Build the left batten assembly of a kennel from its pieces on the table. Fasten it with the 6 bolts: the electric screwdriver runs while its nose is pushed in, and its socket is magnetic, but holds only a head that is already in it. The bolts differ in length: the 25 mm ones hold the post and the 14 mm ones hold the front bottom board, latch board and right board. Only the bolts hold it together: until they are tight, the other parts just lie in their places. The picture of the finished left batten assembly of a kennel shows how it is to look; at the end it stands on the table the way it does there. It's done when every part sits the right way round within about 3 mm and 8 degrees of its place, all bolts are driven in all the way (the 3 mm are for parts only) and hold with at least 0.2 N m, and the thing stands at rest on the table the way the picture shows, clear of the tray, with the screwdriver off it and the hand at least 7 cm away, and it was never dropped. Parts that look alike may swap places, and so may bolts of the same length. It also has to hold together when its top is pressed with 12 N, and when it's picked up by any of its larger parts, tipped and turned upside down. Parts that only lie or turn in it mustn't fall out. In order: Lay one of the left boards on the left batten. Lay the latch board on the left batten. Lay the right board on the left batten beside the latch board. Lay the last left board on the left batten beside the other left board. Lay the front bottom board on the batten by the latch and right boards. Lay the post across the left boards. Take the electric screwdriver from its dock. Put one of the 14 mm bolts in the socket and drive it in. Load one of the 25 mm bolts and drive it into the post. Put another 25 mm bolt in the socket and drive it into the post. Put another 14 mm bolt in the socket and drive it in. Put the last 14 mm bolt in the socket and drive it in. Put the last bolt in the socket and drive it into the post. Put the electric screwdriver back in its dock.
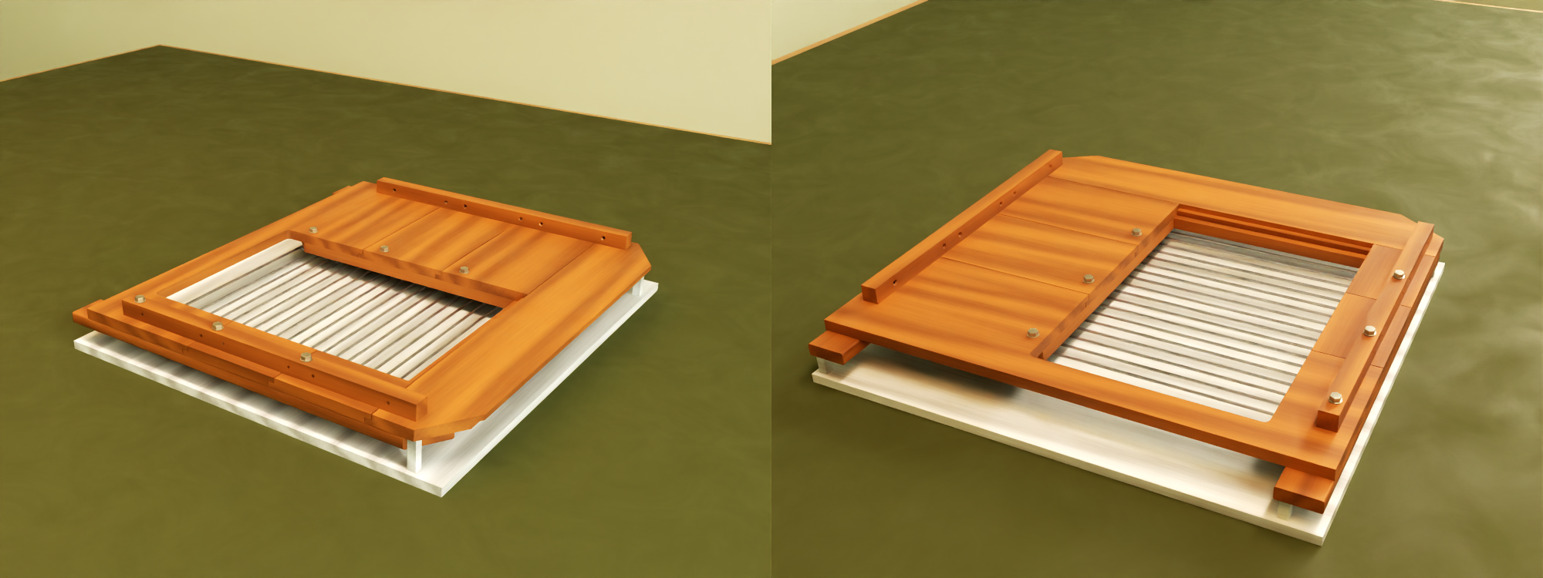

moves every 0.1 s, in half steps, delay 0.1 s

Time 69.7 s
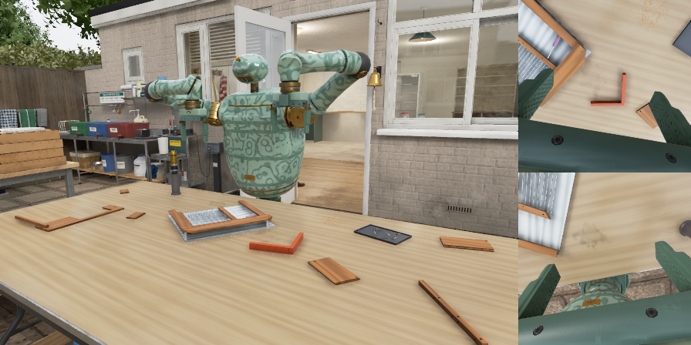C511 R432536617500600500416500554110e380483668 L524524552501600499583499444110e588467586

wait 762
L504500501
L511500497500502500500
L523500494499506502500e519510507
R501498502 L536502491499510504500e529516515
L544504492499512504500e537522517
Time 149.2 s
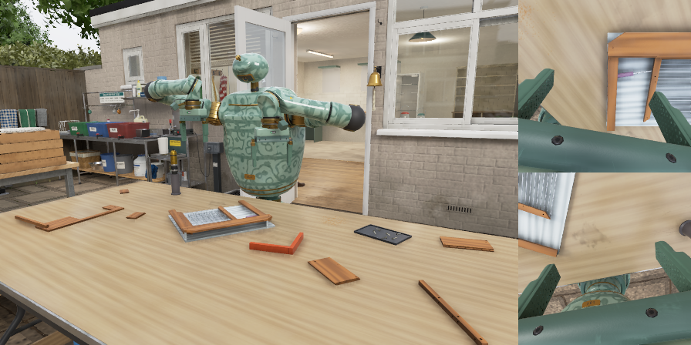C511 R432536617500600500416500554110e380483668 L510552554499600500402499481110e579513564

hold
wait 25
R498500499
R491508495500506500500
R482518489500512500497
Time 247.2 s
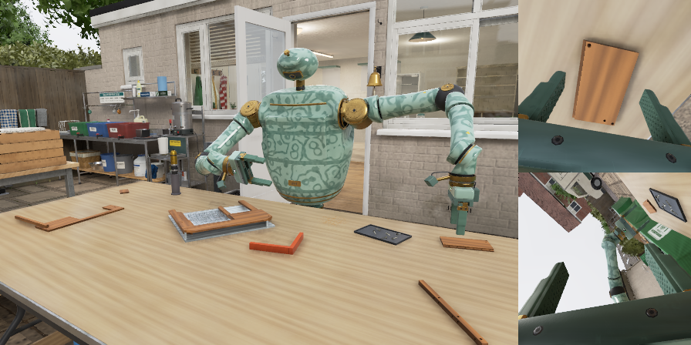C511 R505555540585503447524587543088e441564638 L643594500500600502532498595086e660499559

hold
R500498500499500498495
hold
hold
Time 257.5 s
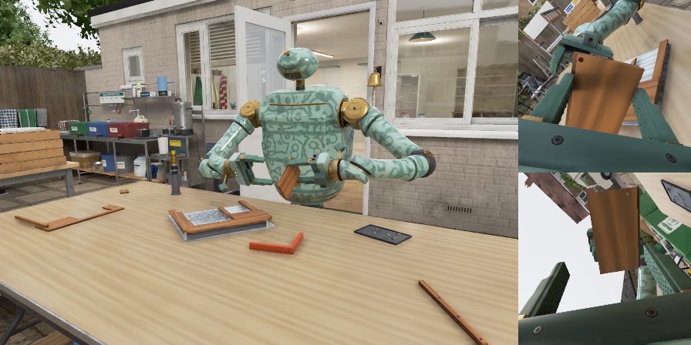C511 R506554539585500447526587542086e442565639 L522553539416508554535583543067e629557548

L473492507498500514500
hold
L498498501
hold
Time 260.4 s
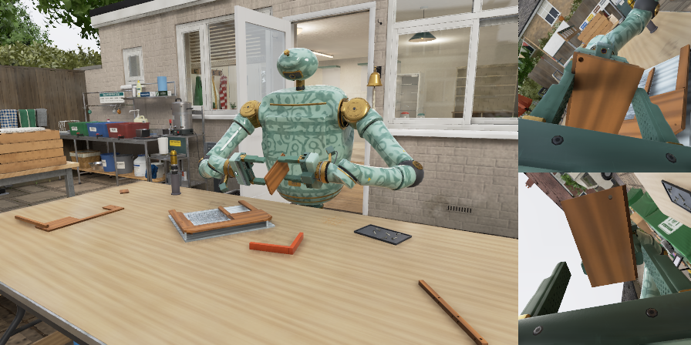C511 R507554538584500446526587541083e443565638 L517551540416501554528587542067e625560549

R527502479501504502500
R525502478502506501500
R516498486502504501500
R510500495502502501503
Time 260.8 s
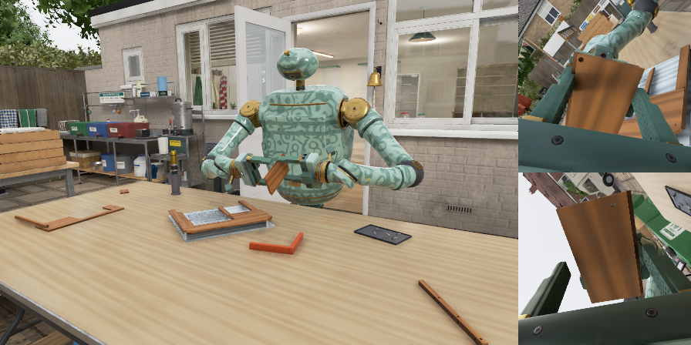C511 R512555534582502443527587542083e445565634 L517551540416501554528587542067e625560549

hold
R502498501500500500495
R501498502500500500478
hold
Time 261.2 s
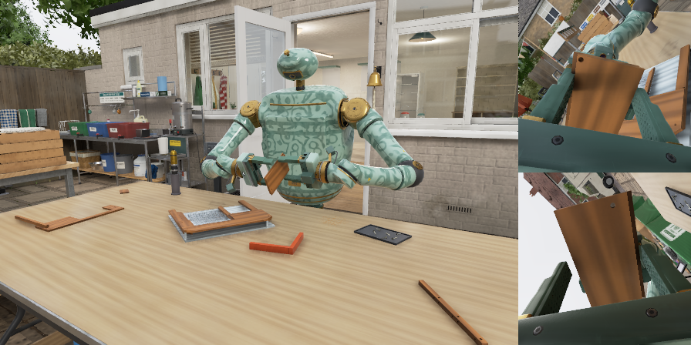C511 R512555534582502443527587542067e445565634 L517551540416501554528587542067e625560549

hold
hold
R500498500500500500496
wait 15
L501500502500500500519
hold
hold
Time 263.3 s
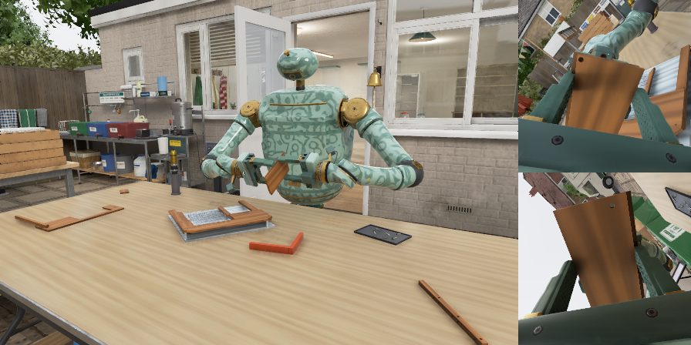C511 R512555534582502443527587542067e445565634 L517552540416501554527587542086e625561549

L500498500
hold
L507498498
L517500492e506504508
R501500502499500502500 L530500484e511506512
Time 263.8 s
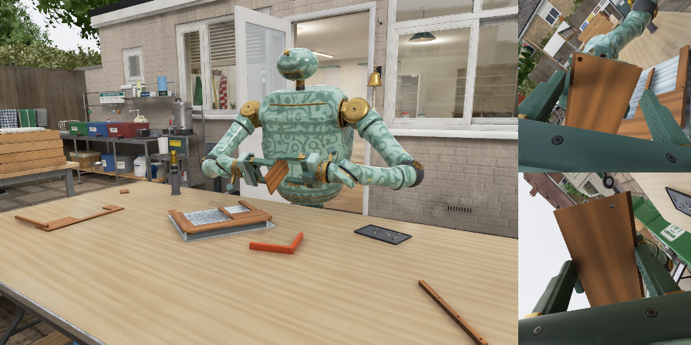C511 R512555534582502443527587542067e445565634 L518552539416501554527587542086e626561549

R499502504501500504500 L543502475497500497500e516502511
R493508510507500510500 L550504471493500490500e524490505
R488514521513500518500 L552506471488500482500
R478524533521498529500 L546510476483500472500
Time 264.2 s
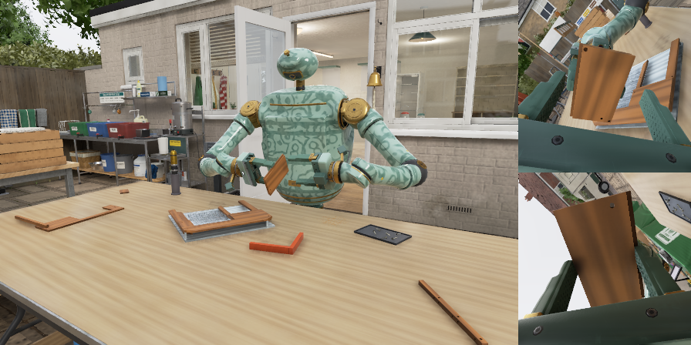C511 R511557536582511443521586546067e440561634 L528553533416509553533586538086e631558550

R470532541528498539500 L538514482479500465500
R462538547532500547500e440418508 L533518487476500460500
R458542552534500549500 L533520487472500459500
R457542556536500550500 L533520487472502459500
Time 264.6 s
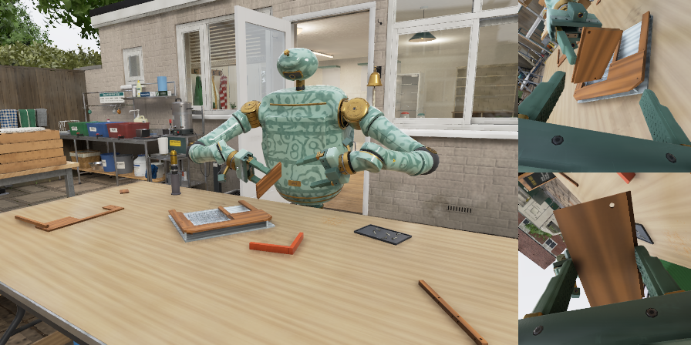C511 R503564545573547449495577564067e428545636 L535556530423540549556579524086e637546546

R457540556538500550500 L533520487472500459500e507458481
R455538556537502552500 L534518485473500457500
R452538557537500552500 L534516485473500457500
R451536557537500552500 L535516485472500459500
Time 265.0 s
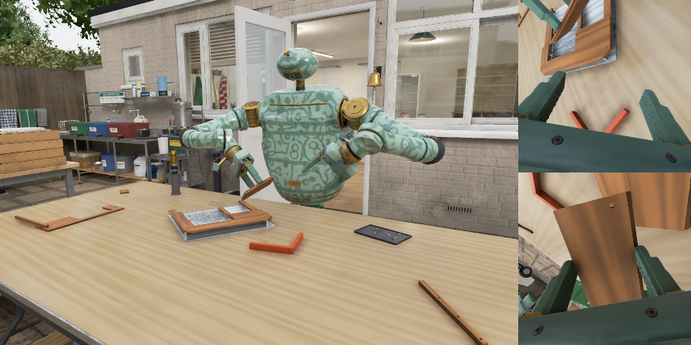C511 R494573557548580465472552581067e423530634 L542561527440570538578561510086e638538542

R452534557538500550500 L535516485472500459500
R455534556536500550500 L537516486473500457500
R459532555534500547500 L537514486473500457500
R463536548530500542500 L538512484473502457500
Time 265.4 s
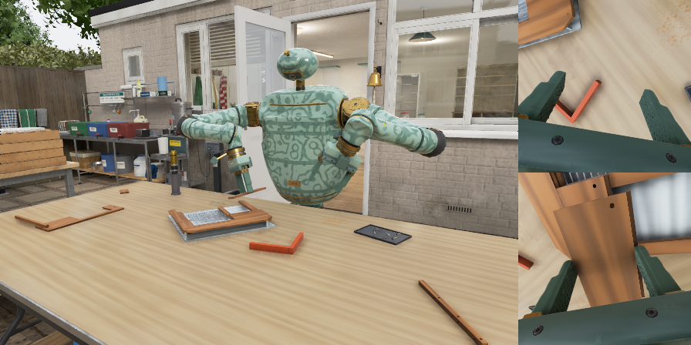C511 R484580568516598487460519590067e425519627 L550564524465591522593536501086e636532538

R473540538522500531500 L536510483472502459500
R483546524515498521500 L534508485476500462500
R494546515509498511500 L529506485478500467500
R500536508 L522504488482500474500
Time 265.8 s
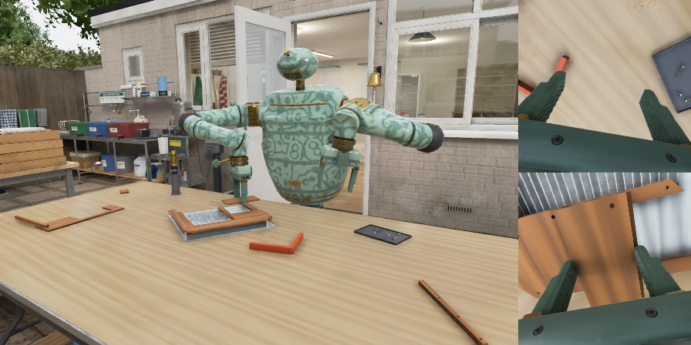C511 R479590573499600499458501591067e428518622 L557566520492600505600508496086e632528534

R503526503 L514504494488500482500
R502514501 L509502498495500490500
L504500499
R502500501
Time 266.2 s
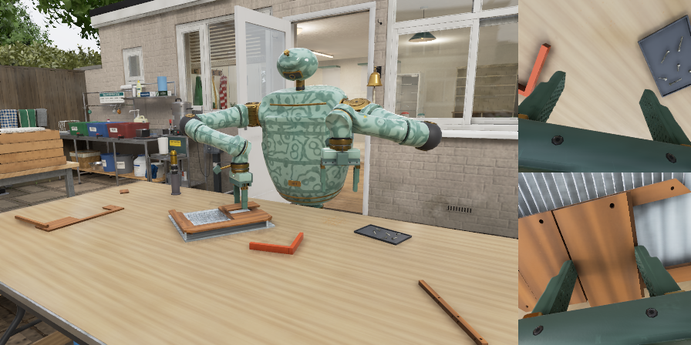C511 R480593574499600499458500591067e428520621 L559567519501600500600499496086e630527533

hold
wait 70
R501500498496502499500
R502504492492502498500
R504506493492500498500
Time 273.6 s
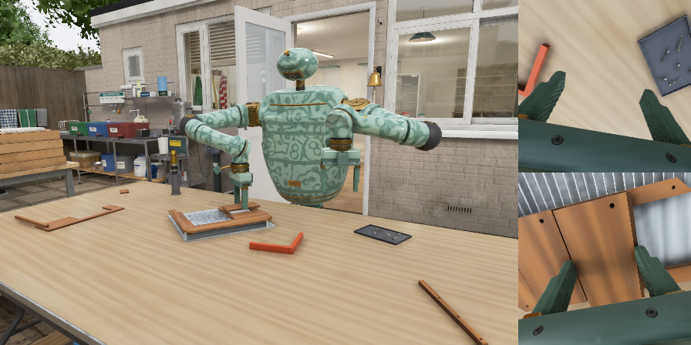C511 R480594573500600497459502591067e428521622 L559567519500600500600500496086e630527533

R503508497
R500508500498500499500
hold
R499504502
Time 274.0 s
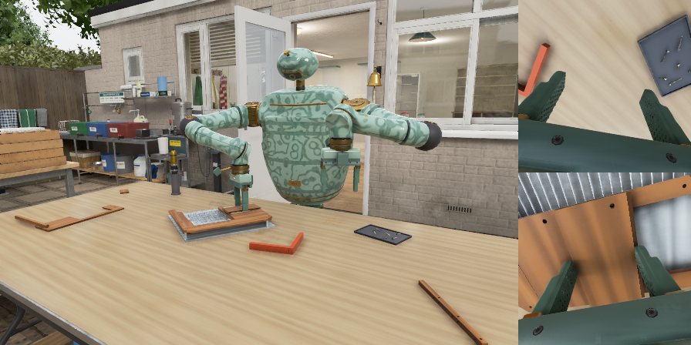C511 R480596572501600495458505591067e428522622 L559567519500600500600500496086e630527533

hold
hold
R500498500
R500496500
R500496500500500500514
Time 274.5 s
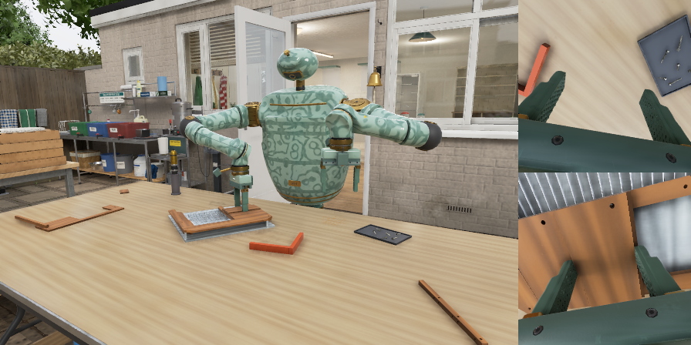C511 R480596572501600495458505591067e428522622 L559567519501600500600499496086e630527533

R502498501500500500513
hold
R500496500
R499490502
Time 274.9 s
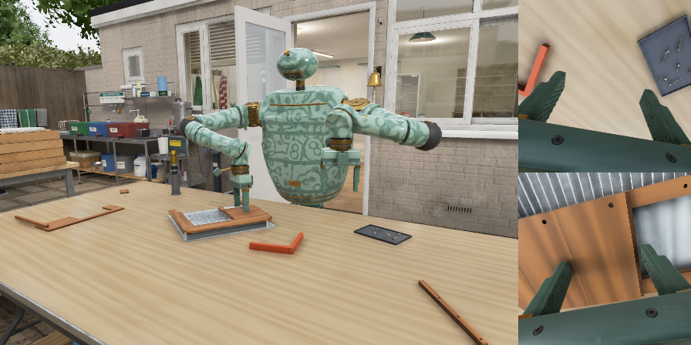C511 R480595572501600495458505591080e428522622 L559567519501600500600500496086e630527533

R499490502
hold
hold
hold
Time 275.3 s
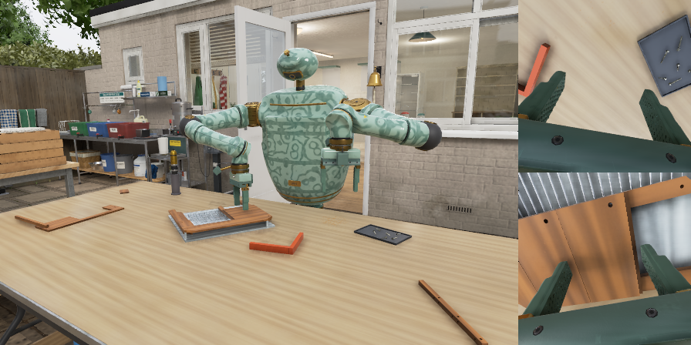C511 R480594572501600495458505591080e428521622 L559567519501600500600500496086e630527533

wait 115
R502492501
R502482501
R499468504
R494456507
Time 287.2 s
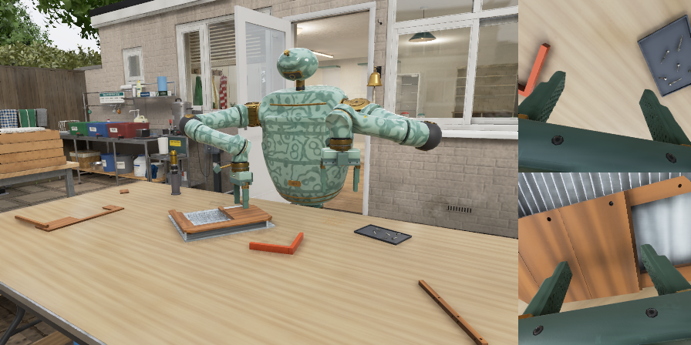C511 R480591573501600495458505591080e427519623 L559567519501600500600500496086e630527533

R484450512
R472450519
R452456528502500501500
R436462536504500501500
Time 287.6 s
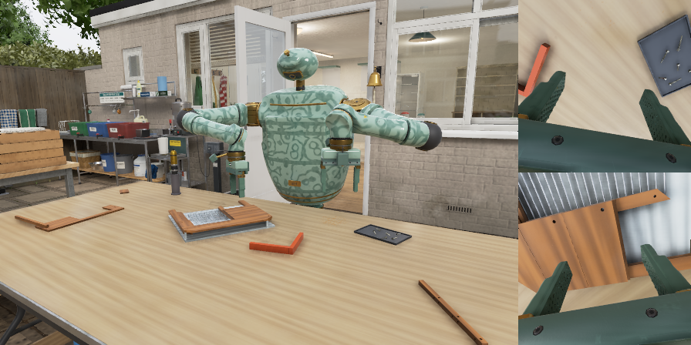C511 R474581576501600495458505591080e423512629 L559567519500600500600500496086e630527533

R425470543
R422474546504500501500
R420476548
R418474545504500501500
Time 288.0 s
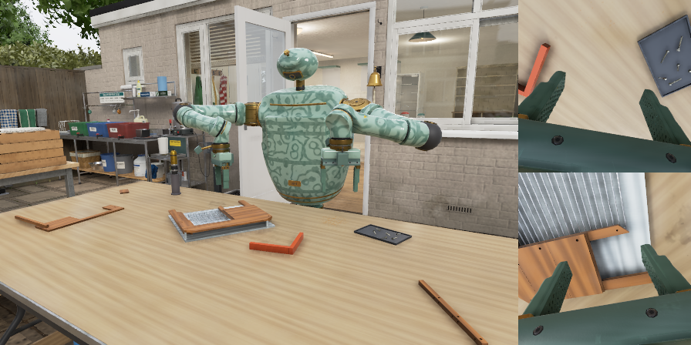C511 R458575585500600497458503591080e416508646 L559567519500600500600500496086e630527533

R418474545504500501500
R420472546504500501500
R427476544
R435478538504500501500
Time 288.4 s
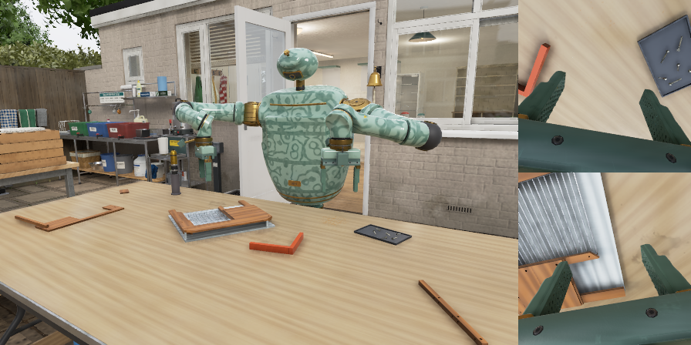C511 R441569594500600498458502591080e414505662 L559567519500600500600500496086e630527533

R448482529
R465488519
R482494512
hold
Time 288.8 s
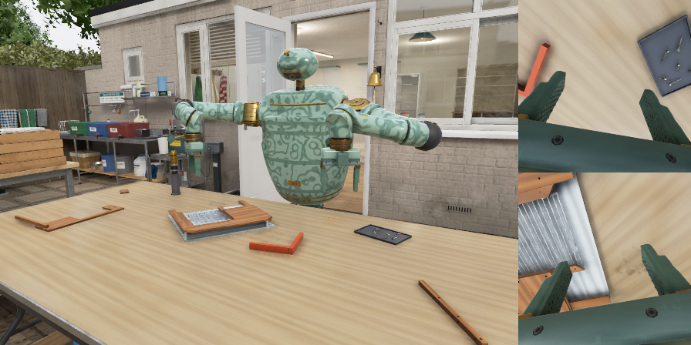C511 R433567599500600499458500591080e414504669 L559567519500600500600500496086e630527533

hold
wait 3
B500499501
B499494504
B497487509
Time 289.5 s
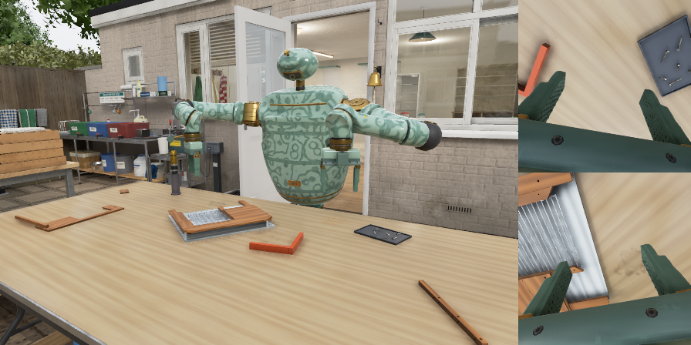C511 R433567598499600500458500591080e413504669 L559567519500600500600500496086e630527534

B496478514
B495469520
R498500501 B494462525
B493456529
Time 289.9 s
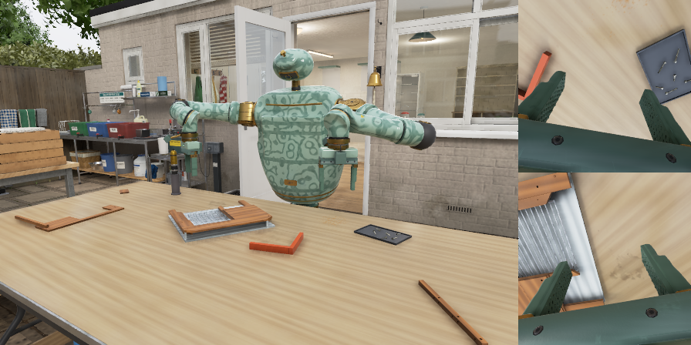C511 R428567600499600500454500589080e404504669 L558567526500600500600500501086e627527546

B492451532
B491447535
B491444536
B492443538
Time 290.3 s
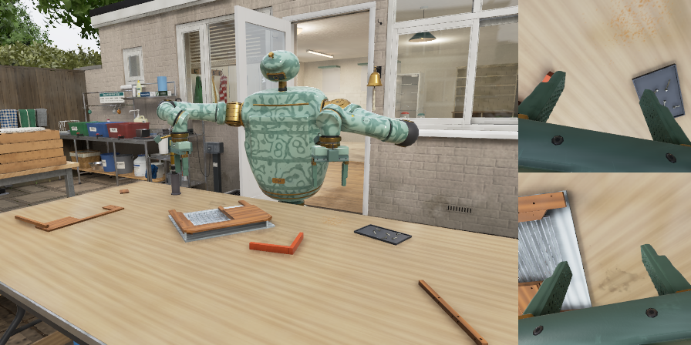C511 R417567602500600500445500584080e386504668 L554567541500600500599500511086e620527568

B492444537
B491446535
B492449533
B493454530
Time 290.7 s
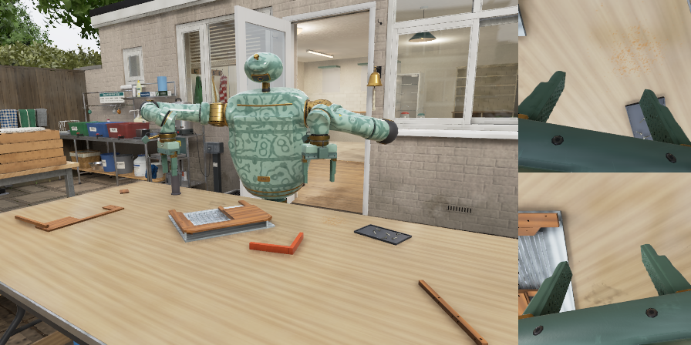C511 R405567602500600500437500578080e368504665 L547567556500600500598500521086e611527590

B494461526
B494469521
B496476515
B497484510
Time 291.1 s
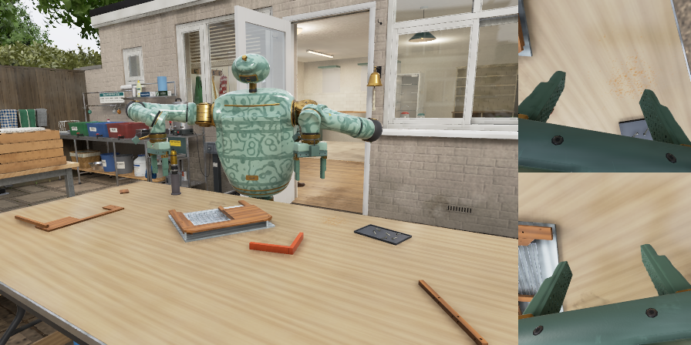C511 R397567602500600500431500573080e357504662 L542567566501600500596499528086e604527603

hold
hold
L504500501500500500500
hold
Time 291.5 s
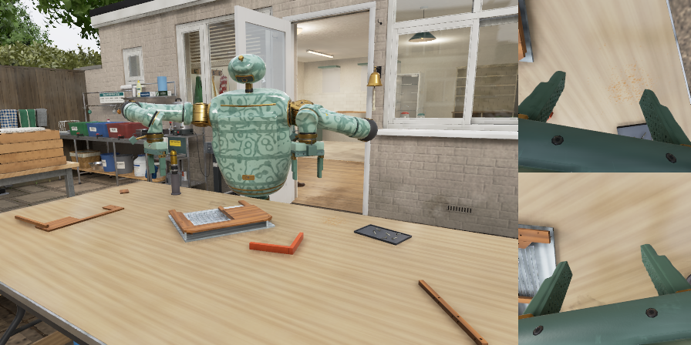C511 R396567602500600500431500572080e355504662 L541567568500600500596499529086e603527605

L498498501
hold
hold
hold
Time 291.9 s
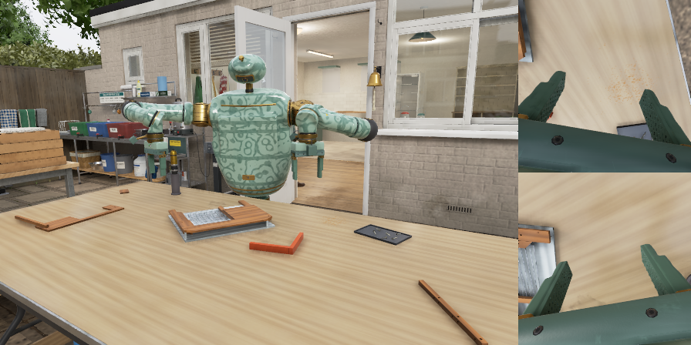C511 R396567602500600500431500572080e355504662 L541567568501600500596499529086e603527604

hold
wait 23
R495500509500504500500
R486502519500510500503
R474506534500522500500
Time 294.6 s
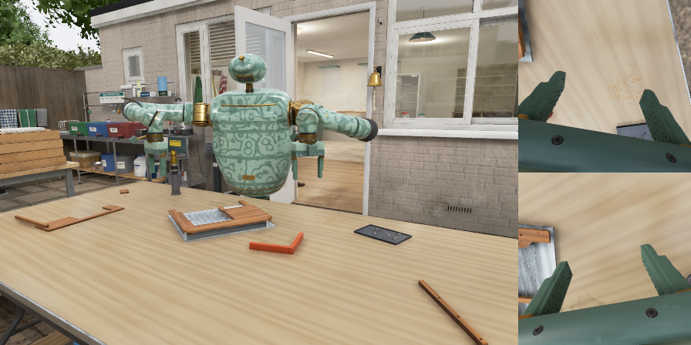C511 R395567603500600500432500573080e355504664 L541567568501600500596499529086e603527604

R463510550500532500493
R451512563500540500500
R441512575500546500500
R435516581500552500497
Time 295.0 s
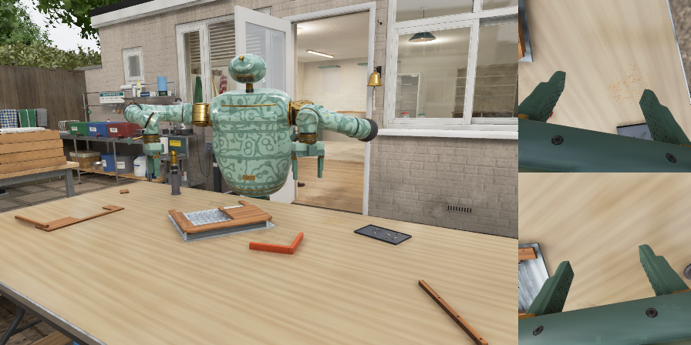C511 R386569614500600499452500588076e352508681 L541567568501600500596499529086e603527604

R433518581500554500495
R433518581502552501500
R435518581502552501500
R438518580502552501500
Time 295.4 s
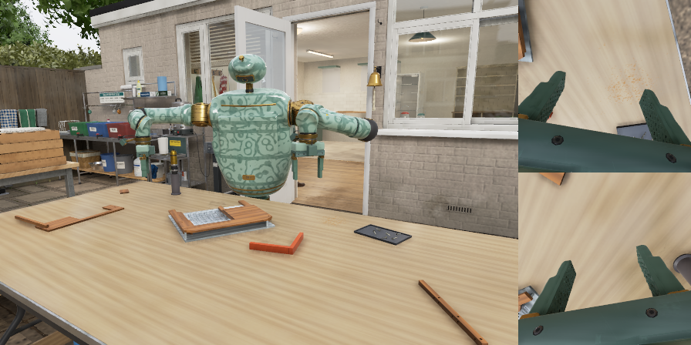C511 R372573630500600500488500599071e354514704 L541567568501600500596499529086e603527604

R438518580500552500496e532524590
R438518580502554501500
R436516579502552501500e539522576
R434516579502552501500
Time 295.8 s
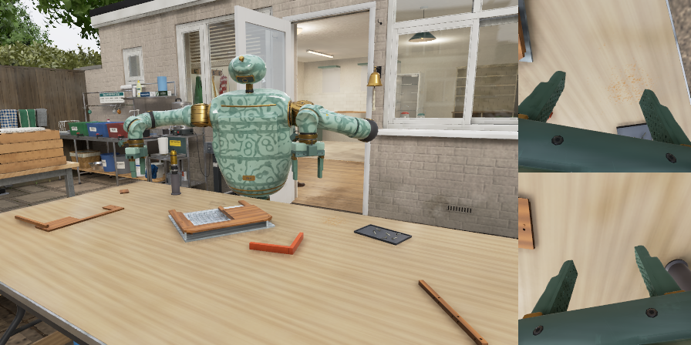C511 R358577647500600500527500596067e362518722 L541567568501600500596499529086e603527604

R435520581500552500496
R433520581499552502500e541514553
R432518578501552502500
R434518579502552501500e532516534
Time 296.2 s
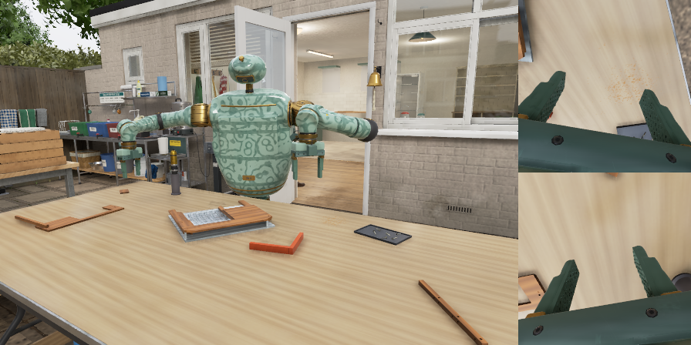C511 R344581664500600499561500579063e370521734 L541567568501600500596499529086e603527604

R436518579502552501496 Le499494504
R444522573500546500500e523516521
R454530560499538502500
R466538540501526502500
